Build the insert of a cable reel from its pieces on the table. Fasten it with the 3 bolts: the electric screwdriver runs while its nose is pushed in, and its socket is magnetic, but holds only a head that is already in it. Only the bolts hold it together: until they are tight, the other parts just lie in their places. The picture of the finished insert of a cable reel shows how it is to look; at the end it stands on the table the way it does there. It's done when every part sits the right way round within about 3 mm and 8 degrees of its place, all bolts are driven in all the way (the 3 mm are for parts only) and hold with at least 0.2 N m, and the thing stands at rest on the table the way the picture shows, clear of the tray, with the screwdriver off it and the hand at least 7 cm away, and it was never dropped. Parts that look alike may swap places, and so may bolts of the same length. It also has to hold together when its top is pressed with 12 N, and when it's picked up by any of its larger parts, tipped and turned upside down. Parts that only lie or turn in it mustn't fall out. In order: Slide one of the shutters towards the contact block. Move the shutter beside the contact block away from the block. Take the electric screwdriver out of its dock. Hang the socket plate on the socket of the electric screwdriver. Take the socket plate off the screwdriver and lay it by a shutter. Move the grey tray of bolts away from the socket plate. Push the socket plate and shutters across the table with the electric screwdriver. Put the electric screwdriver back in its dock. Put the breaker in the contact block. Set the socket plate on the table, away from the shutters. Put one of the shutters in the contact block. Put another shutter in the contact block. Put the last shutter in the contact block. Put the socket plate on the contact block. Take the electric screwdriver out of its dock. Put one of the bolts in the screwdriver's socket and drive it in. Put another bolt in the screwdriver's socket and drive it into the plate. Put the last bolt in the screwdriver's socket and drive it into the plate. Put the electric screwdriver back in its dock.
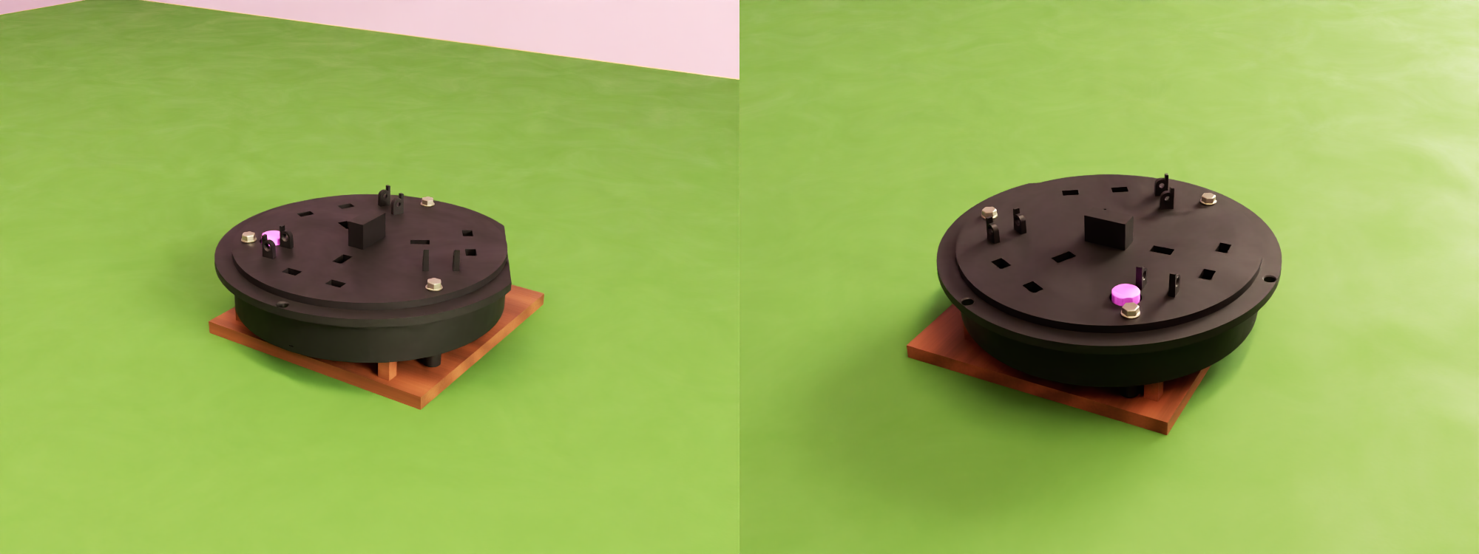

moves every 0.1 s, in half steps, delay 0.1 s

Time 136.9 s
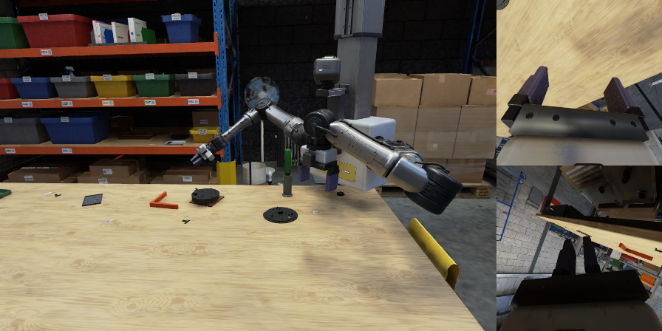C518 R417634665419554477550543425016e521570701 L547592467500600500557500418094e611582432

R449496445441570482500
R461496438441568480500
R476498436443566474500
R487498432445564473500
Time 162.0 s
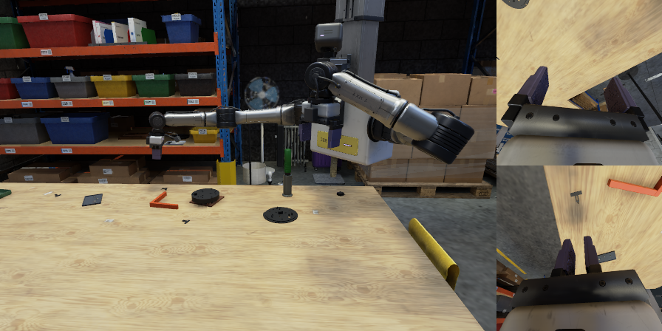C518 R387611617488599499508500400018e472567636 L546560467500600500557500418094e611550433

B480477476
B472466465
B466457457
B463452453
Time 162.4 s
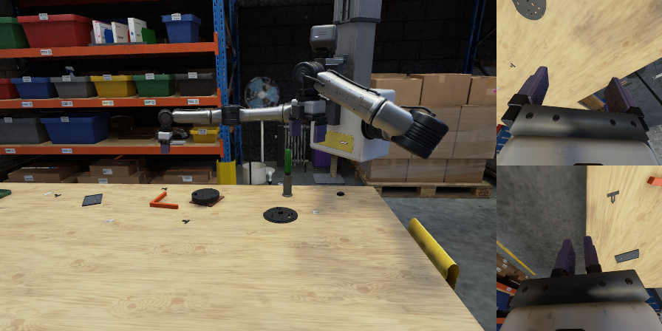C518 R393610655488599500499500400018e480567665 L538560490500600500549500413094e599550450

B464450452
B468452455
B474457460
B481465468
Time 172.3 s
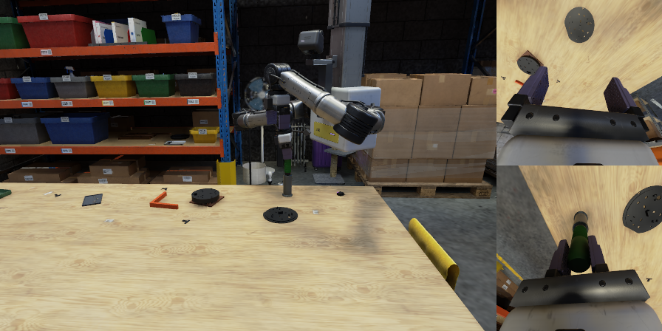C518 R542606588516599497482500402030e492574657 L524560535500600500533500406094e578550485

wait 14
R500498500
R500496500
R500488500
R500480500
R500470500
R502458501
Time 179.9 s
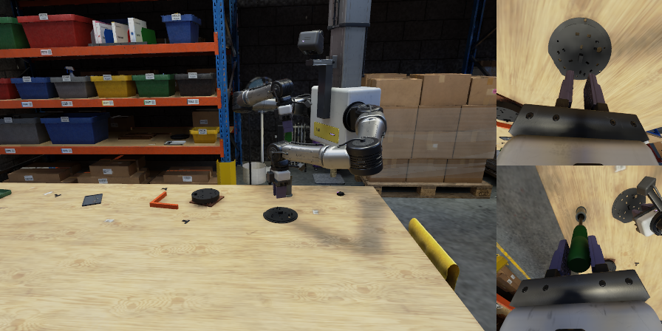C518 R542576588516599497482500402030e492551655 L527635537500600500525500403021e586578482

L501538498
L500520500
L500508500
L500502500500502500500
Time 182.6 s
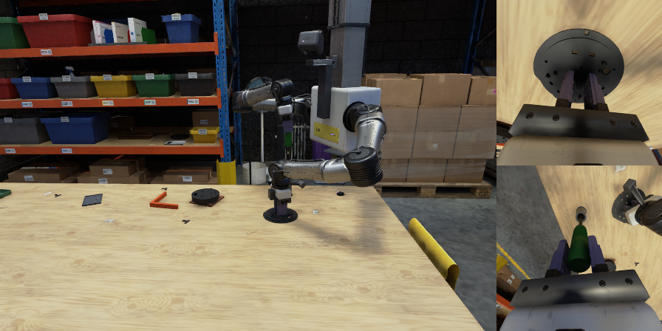C518 R542576588516599497482500402030e492551656 L528650537500600500525500403021e586584483

hold
L500500500500500500480
hold
hold
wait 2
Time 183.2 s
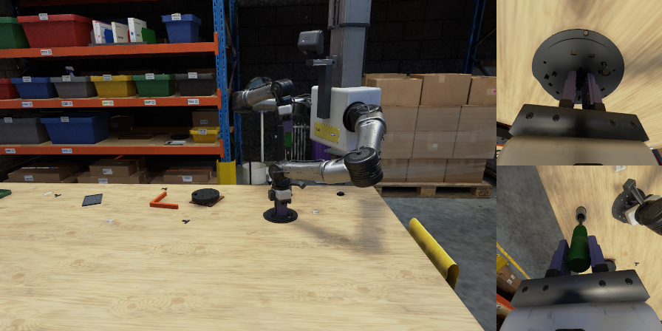C518 R542576588516599497482500402030e492551656 L528650537500600500525500403008e586584483

hold
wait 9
L498498499
L498494499
L498488499
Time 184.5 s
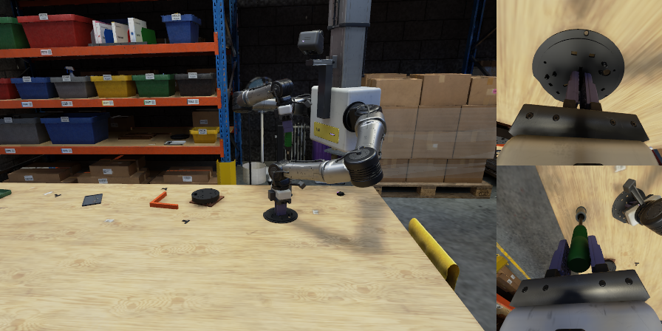C518 R542576588516599497482500402030e492551656 L528649537500600500525500403007e586584483

L500482500
L500472500
L498464499
L498456499
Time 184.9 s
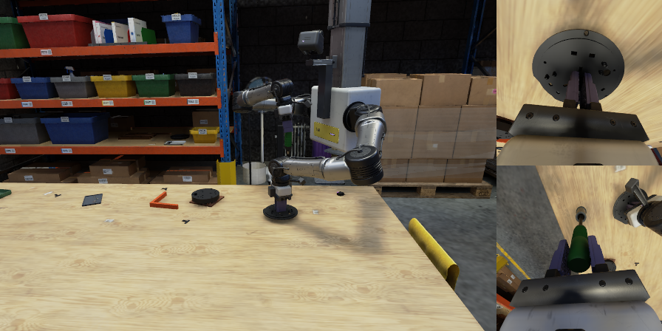C518 R542576588516599497482500402030e492551656 L528644537500600500525500403007e586582483

L499448502
L499446502e499470496
L500452500
L498460499
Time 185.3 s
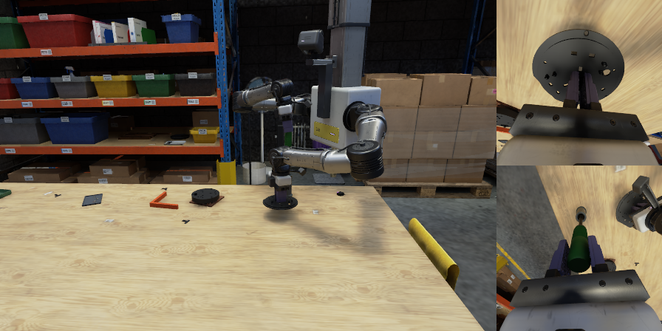C518 R542576588516599497482500402030e492551656 L528633537500600500525500403007e587576482

L498474499
L500486500
hold
hold
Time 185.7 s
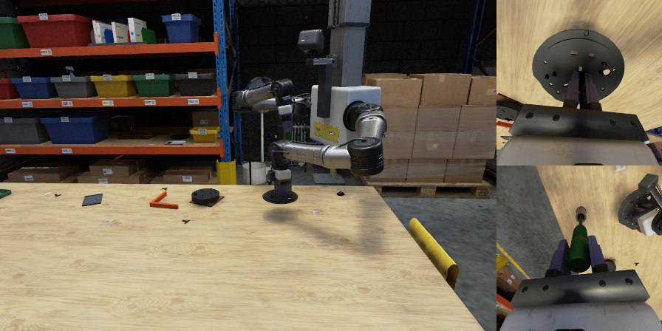C518 R542576588516599497482500402030e492551656 L528629537500600500525500403007e587575481

hold
hold
hold
L498498499
hold
hold
L500500500
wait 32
R500496500 L500500500501496498500
R500492500 L498500499500490494500
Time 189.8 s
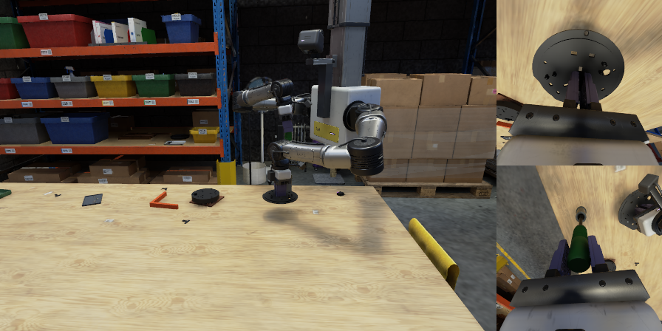C518 R542576588516599497482500402030e492551656 L527629537500600500525500403007e586575481

R498490499 L494498500500480485500
R498490499 L489496503500468477500
R498490499 L484496504498456468500
R500492500 L484494506498446462500
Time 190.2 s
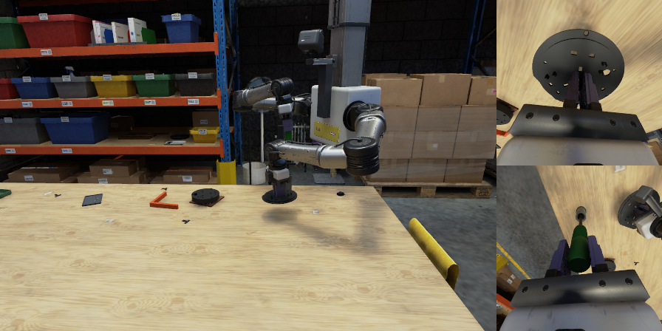C518 R542574588516599497482500402030e492549655 L526629537513599501542496410007e580575484

L481494507500440461500e454500523
L481494507505438460500
L481492507507438458500
L478492511511440459500
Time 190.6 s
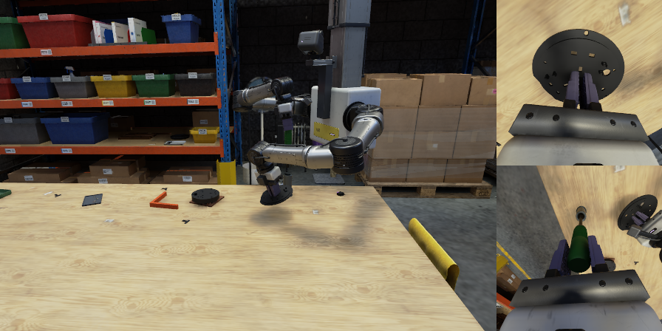C518 R542573588516599497482500402030e492550655 L522628539539591514574479436007e572576489

L476494512515440460500
L476492512517438461500
R500498500 L476492512519438462500
L472490513522438464500
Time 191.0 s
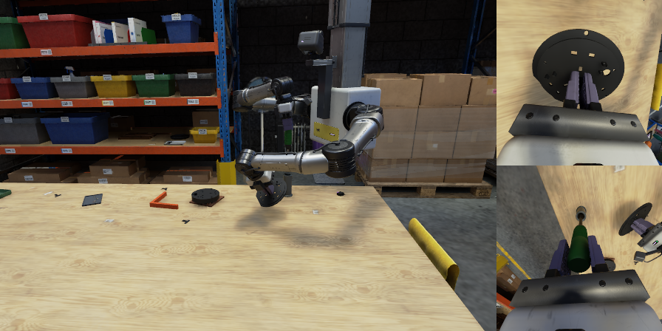C518 R542573588516599497482500402030e492550655 L517626542551574544586459470007e569581492

L469490515525440467500
L468488512529438470500e518522496
L466490512531438471500
L466490510534438474500
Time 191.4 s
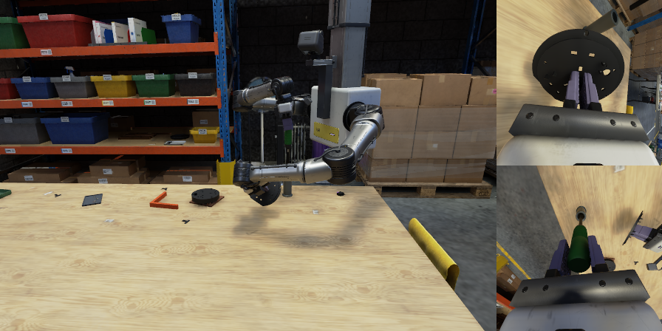C518 R542573588516599497482500402030e492549655 L511623545538551577581441499007e572586492

L464490509535438476500
L465488507537438479500e554560492
L465488507538438483500e560578500
L465490507537440485500e562584508
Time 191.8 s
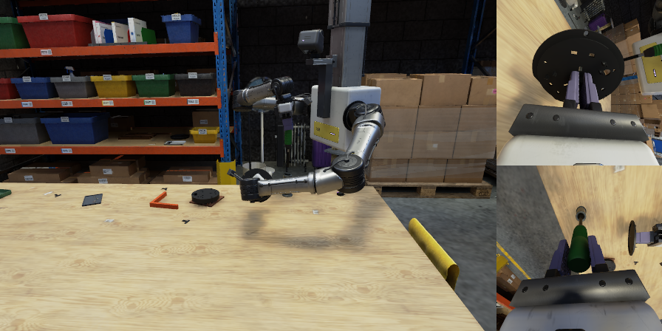C518 R542573588516599497482500402030e492550655 L503621546504524597566426515007e582598490

L467490508534448488500e552572514
L472494513527458491500
L479494517518472494500e525540515
L484496521509484498500
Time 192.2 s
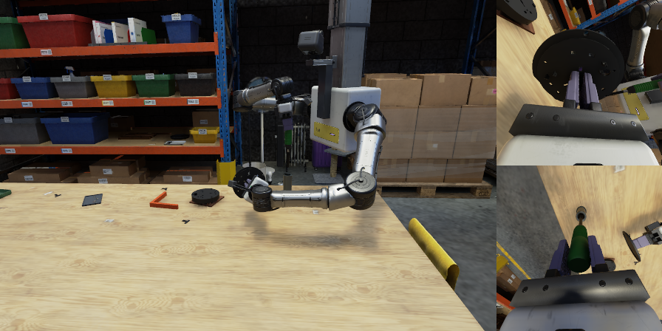C518 R542573588516599497482500402030e492549655 L496620549472503596553417518007e590610493

L489500520504492499500e502522515
L491498516
L495500511
hold
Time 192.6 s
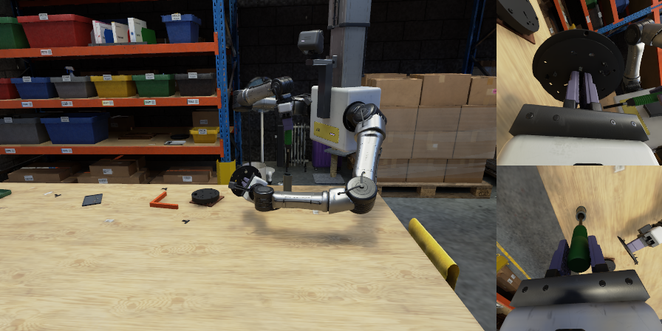C518 R542573588516599497482500402030e492549655 L494619552466500594551416518007e590613495

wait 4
L500500500
hold
hold
R499498498
R497498495502500501500
R494500492
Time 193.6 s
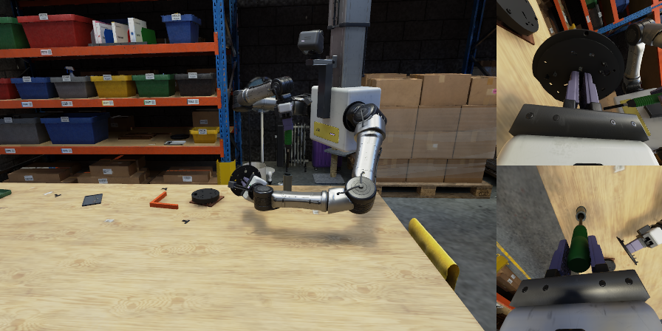C518 R542573587516599497482500402030e492549655 L494619553467500594551416518007e590613495

R492500490502498499500e502494494
R489502487502498499500
R488502484504498499500
R486502484504496499500
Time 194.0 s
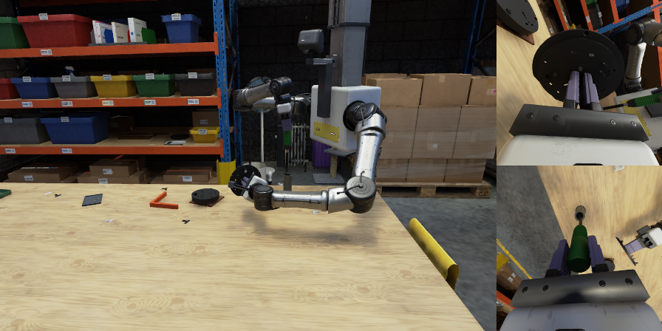C518 R540574585516599499483502401030e493549653 L494619553467500594551416518007e590613496

R484500481504496499500e506492487
R479502478506496500500
R477500477506496500500
R476500475506494500500e509488482
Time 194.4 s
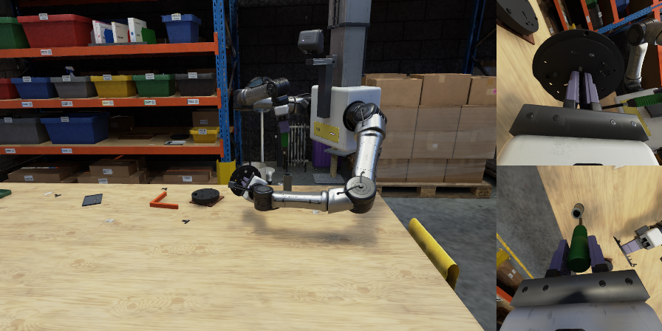C518 R536575581517598504486507401030e494548650 L494619553467500594551416518007e590613496

R472500474508494500500
R469500475510494501500e510488478
R467498477509494498500
R463498476511492499500e510486478
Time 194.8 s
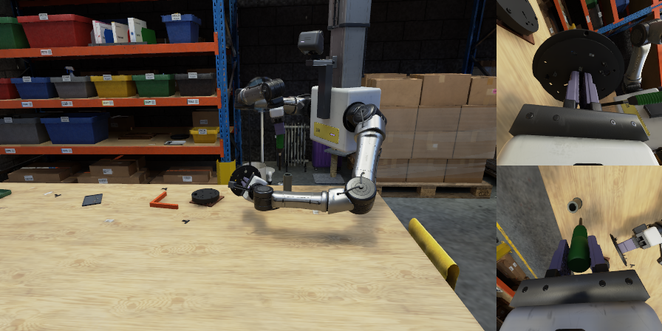C518 R530575575517598511491513401030e496546645 L494619553467500594551416518007e590613495

R461496475511492499500
R459494476512490501500
R456496480512488501500e516486471
R453494481512486501500
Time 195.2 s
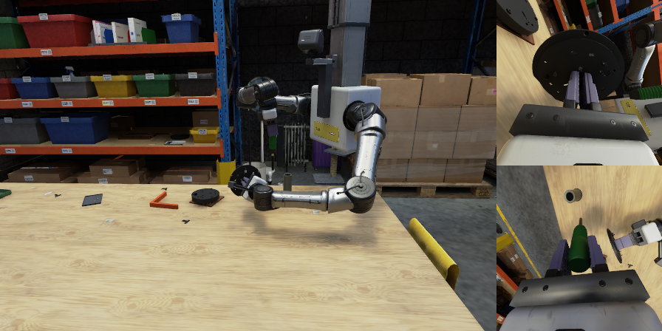C518 R522574571517596521497521402030e499543639 L494619553467500594551416518007e590613496

R449494482514484502500e521480468
R446494485516482502500
R445492489516480502500e528474466
R446492492516476502500e532460467
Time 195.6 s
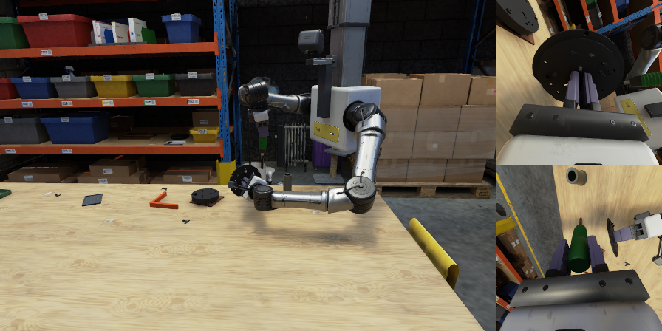C518 R510573567513594533509532406030e503539632 L494619553467500594551416518007e590613495

R447492496515474504500e535452468
R449492499515472504500e535454468
R448492501515468506500e535466470
R448490502516462509500e530474473
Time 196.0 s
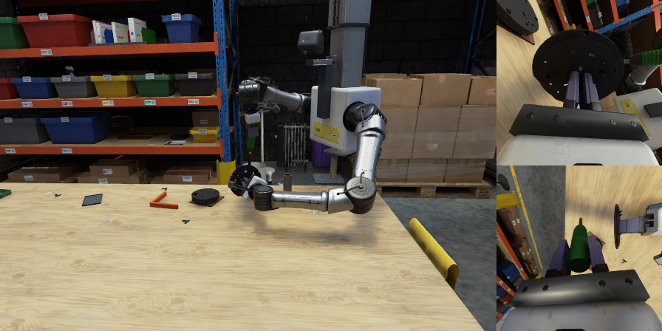C518 R499572567503589545526543413030e511531626 L494619553467500594551416518007e590613495

R445492506516454509500
R442492507518444511500
R444494510517440513500e494504507
R447494511515434514500
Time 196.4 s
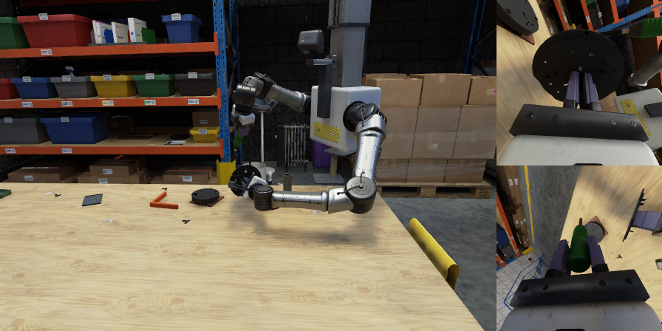C518 R487571568479583552551555434030e512529624 L494619553467500594551416518007e590613496

R445494510512426516500
R448494509512422518500
R454496508507422519500e477464562
R461498508506422518500e478458573
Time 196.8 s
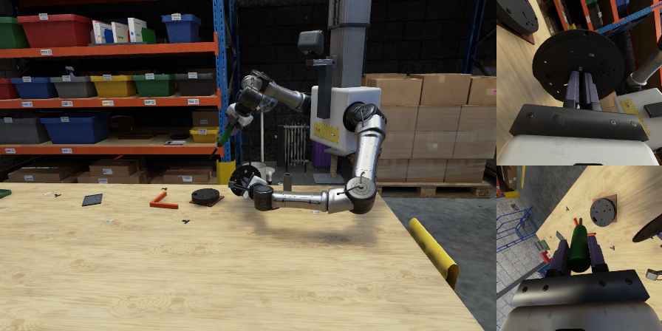C518 R476570570444574538569567473030e508524635 L494619553467500594551416518007e590613495

R464498509502422517500e481460580
R467500508500420516500e483464587
R471500509498424516500e484468589
R477500508496430515500e487472586
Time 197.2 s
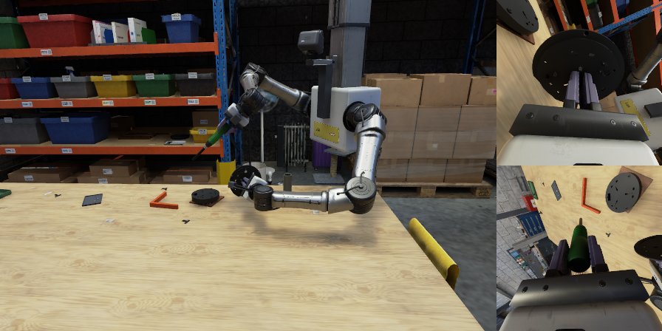C518 R469570572424565499564576514030e504516653 L494620553467500594551416518007e590613495

R483500508494434515500e493476579
R486502507493440512500e500478570
R487502509491446512500e504478563
R489502511489448511500e505480557
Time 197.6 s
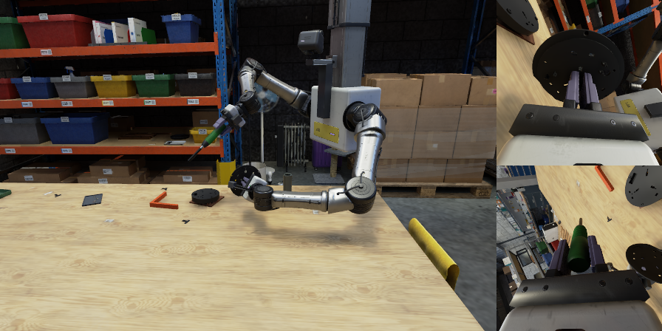C518 R465571573427556460543582537030e503512668 L494620553467500594551416518007e590613495

R490504514487448509500e502488554
R492508514488452507500e496502553
R494508515488458505500e488516551
R498510516488462505500e482532553
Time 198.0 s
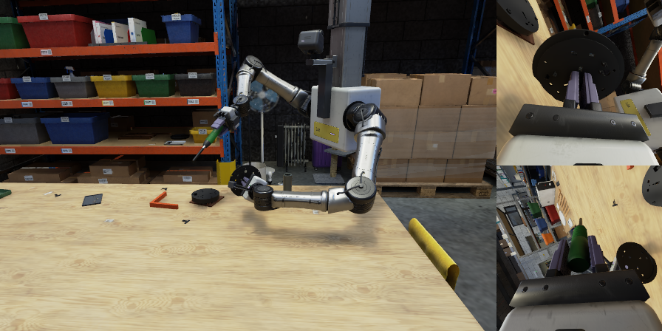C518 R463572576444547432523588542030e503512679 L494619553467500594551416518007e590613496

R498510516486466505500e476546558
R498512516486468505500
R497512520484468504500e472574565
R500516523485470502500
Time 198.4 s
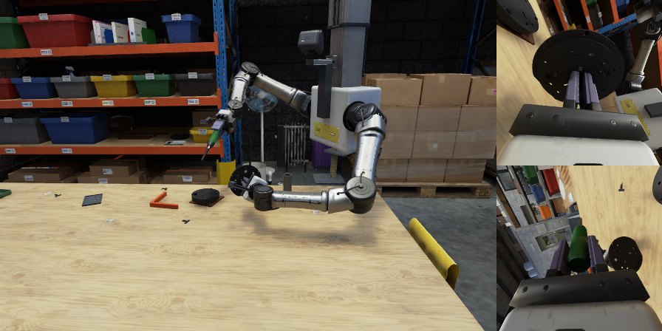C518 R463575580463539416509592538030e498524692 L494619553467500594551416518007e590613496

R502518523485472502500
R503518521485476502500
R503520521485480500500
R503520519485484500500
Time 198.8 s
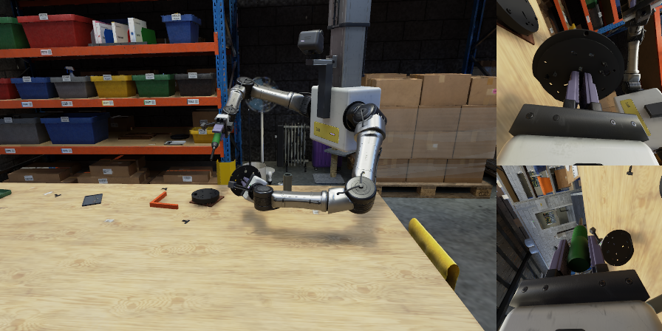C518 R464579584480530407501595530030e494544704 L494619553467500594551416518007e590613496

R501520519487486501500
R503518519490488499500e502582532
R506518518490488499500
R506520518490490499500
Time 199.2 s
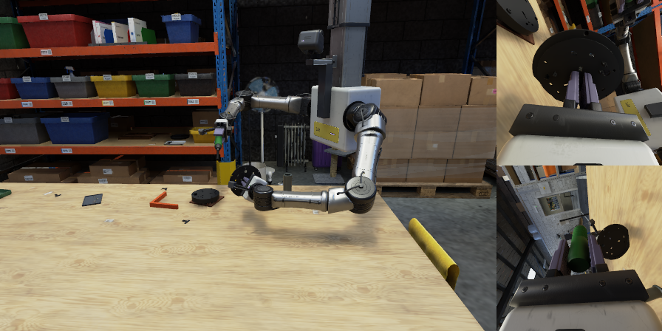C518 R465583589490523403499597523030e494561711 L494619553467500594551416518007e590612496

R506522518490490499500
R506520516490492499500
R506522516490492499500
R508520517492492500500
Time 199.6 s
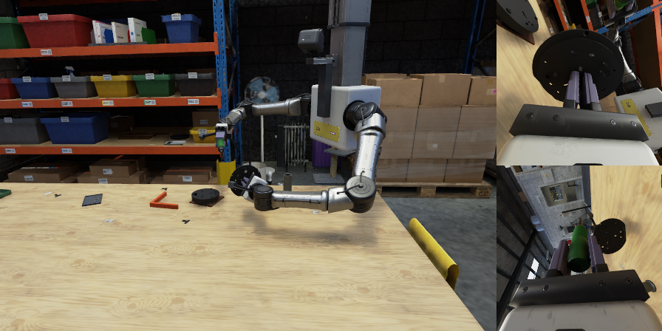C518 R466588592497516401498599516030e497574714 L494619553467500594551416518007e590613496

R508522517492492498500
R508522517492492498500e515558512
R507524519492492498500
R509524519492492498500
